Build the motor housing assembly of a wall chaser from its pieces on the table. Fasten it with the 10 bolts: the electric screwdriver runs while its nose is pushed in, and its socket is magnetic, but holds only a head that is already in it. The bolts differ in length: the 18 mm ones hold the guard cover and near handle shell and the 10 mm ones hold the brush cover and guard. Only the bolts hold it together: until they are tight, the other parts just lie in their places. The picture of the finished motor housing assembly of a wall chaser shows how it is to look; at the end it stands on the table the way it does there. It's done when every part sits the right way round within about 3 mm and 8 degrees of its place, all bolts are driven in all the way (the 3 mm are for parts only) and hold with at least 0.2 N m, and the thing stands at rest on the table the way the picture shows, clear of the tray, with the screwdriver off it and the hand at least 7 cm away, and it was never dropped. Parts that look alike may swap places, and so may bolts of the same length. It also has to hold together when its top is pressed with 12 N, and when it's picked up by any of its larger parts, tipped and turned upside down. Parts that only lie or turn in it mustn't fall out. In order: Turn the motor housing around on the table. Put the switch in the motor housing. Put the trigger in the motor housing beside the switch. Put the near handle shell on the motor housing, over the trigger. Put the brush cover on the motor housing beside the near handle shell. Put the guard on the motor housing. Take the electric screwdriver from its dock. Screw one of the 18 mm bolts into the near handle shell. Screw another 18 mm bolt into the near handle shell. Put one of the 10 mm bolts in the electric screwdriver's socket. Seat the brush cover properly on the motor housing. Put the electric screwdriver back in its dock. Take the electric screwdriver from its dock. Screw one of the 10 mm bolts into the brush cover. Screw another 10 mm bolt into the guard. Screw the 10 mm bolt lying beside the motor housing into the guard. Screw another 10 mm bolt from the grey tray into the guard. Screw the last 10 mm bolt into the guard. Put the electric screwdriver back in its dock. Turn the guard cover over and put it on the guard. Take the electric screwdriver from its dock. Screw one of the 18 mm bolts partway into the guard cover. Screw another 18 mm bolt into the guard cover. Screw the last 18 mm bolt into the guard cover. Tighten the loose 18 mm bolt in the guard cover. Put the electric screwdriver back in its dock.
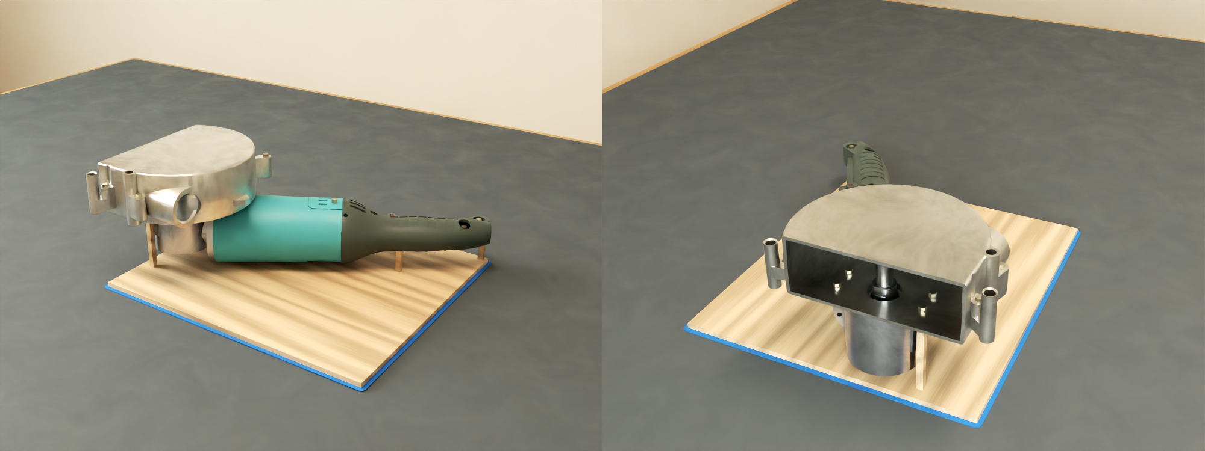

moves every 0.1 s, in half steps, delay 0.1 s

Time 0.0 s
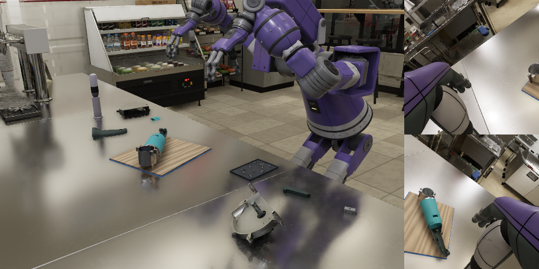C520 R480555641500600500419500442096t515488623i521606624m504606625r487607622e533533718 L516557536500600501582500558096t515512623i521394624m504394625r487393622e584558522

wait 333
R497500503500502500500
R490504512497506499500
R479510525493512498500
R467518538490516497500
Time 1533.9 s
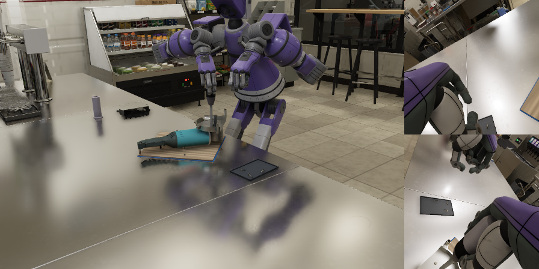C520 R507586605504600496509496401029t515523624i524567625m506568625r490543555e455558686 L531579569499600501563500578007t518469606i518437608m506457574r490460566e604570614

R500512500
R500512500
hold
R498514501
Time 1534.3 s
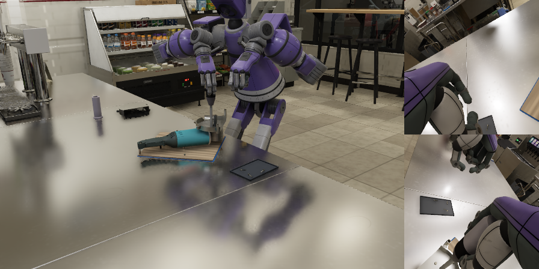C520 R507586604504600496509496401029t515523624i524567625m506568625r490543555e455558686 L531579569499600501563500578007t518469606i518437608m506457574r490460566e604570614

hold
hold
hold
hold
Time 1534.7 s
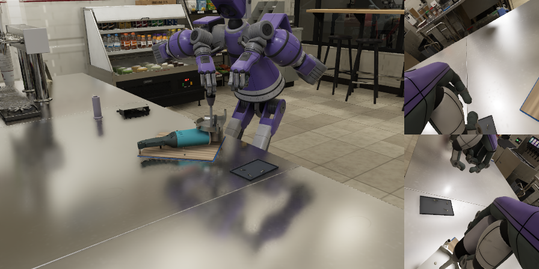C520 R507586604504600496509496401029t515523624i524567625m506568625r490543555e455559686 L531579569499600501563500578007t518469606i518437608m506457574r490460566e604570614

hold
hold
hold
R500514500501502502500
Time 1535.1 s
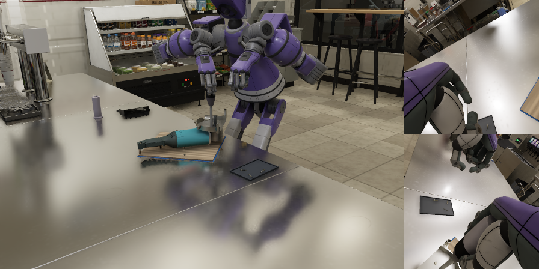C520 R507586604504600496509496401029t515523624i524567625m506568625r490543555e455559686 L531579569499600501563500578007t518469606i518437608m506457574r490460566e604570614

hold
hold
R498512501502500499500
hold
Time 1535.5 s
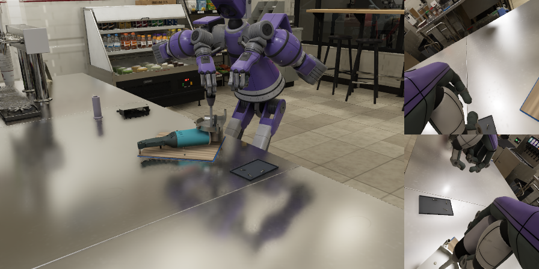C520 R507587604504600496509496400029t515523624i524567625m506568625r490543555e455559686 L531579569499600501563500578007t518469606i518437608m506457574r490460566e604570614

hold
hold
R500514500
hold
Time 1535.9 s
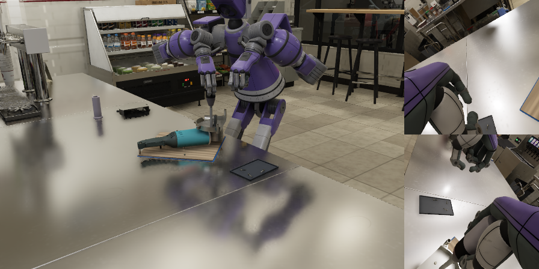C520 R507587604504600496509496400029t515523624i524567625m506568625r490543555e455559686 L531579569499600501563500578007t518469606i518437608m506457574r490460566e604570614

hold
hold
hold
hold
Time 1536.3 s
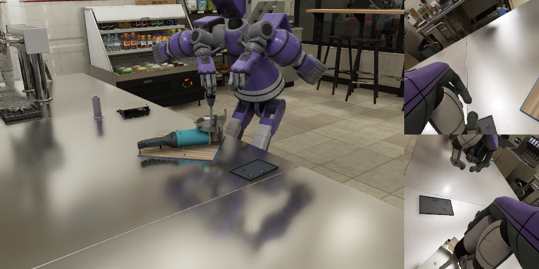C520 R507587604504600496509496400029t515523624i524567625m506568625r490543555e455559686 L531579569499600501563500578007t518469606i518437608m506457574r490460566e604570614

hold
R499498498500500500500t512529491i498487496m499484494
Rt511530491
Rt508530490
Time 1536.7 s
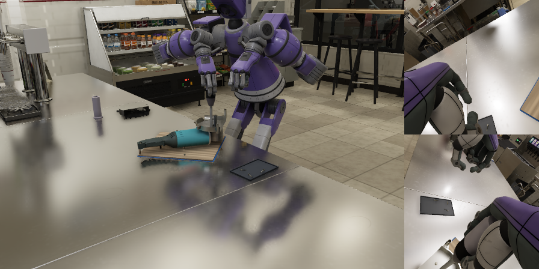C520 R507586604504600496509496401029t513523624i524566625m506568625r490543555e455559686 L531579569499600501563500578007t518469606i518437608m506457574r490460566e604570614

Rt504530490i497485495m499486494
hold
Rm500487495
hold
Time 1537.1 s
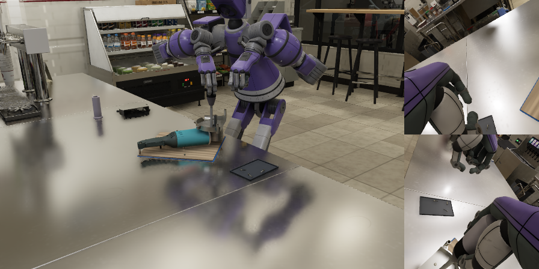C520 R507586604504600496509496401029t517523624i524567625m505567625r490543555e455558686 L531579569499600501563500578007t518469606i518437608m506457574r490460566e604570614

Rt502529491
hold
hold
Rt501530490
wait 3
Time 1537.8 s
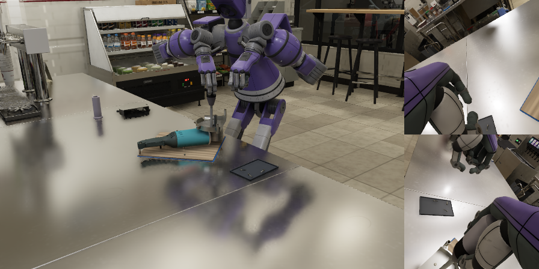C520 R507586604504600496509495401029t517523624i524567625m506567625r490543555e455558686 L531579569499600501563500578007t518469606i518437608m506457574r490460566e604570614

hold
hold
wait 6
R501500502
R501494502t501529490
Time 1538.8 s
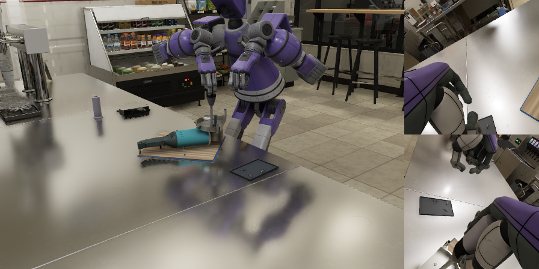C520 R507586604504600496509496401029t516523624i524567625m506567625r490543555e455558686 L531579569499600501563500578007t518469606i518437608m506457574r490460566e604570614

R500490500
R500482500
R500478500
R500482500
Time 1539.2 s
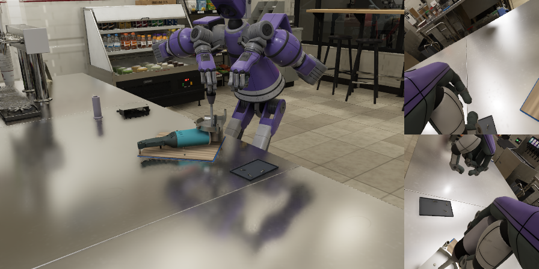C520 R507583604504600496509496401029t515523624i524567625m506568625r490543555e455557685 L531579569499600501563500578007t518469606i518437608m506457574r490460566e604570614

R499484498
R500484500
R500482500t503530490
R500480500
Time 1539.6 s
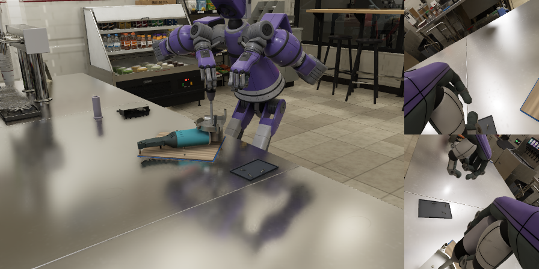C520 R507581604504600496509496401029t515523624i524567625m506568625r490543555e455556685 L531579569499600501563500578007t518469606i518437608m506457574r490460566e604570614

R500486500
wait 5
R501496502
hold
hold
R500498500
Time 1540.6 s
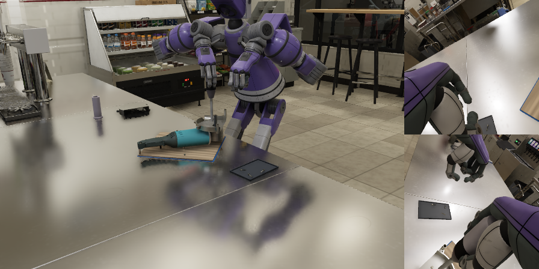C520 R507578604504600496509496401029t515523624i524567625m506568625r490543555e455554685 L531579569499600501563500578007t518469606i518437608m506457574r490460566e604570614

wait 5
Rt504530490
hold
hold
hold
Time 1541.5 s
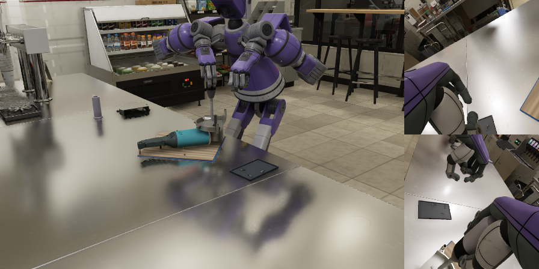C520 R507578604504600496509496401029t516523624i524567625m506567625r490543555e455554685 L531579569499600501563500578007t518469606i518437608m506457574r490460566e604570614

Rt502530490
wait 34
Rm500486494
hold
hold
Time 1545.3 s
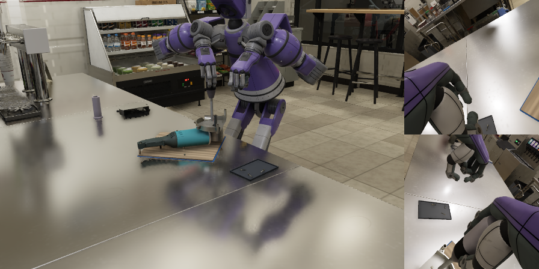C520 R507578604504600496509496401029t516523624i524567625m506567625r490543555e455554685 L531579569499600501563500578007t518469606i518437608m506457574r490460566e604570614

Rm499486494
hold
hold
hold
